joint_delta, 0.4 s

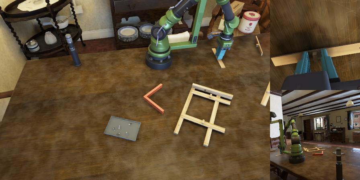R joints -55 33 35 117 -43 45 14, 39 370 779, 0 0 -100, 99 -11 0, 26. Camera 884 -242 1508, -66 6 -74, 14 99 -4

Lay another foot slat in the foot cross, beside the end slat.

R500500499500500499499474
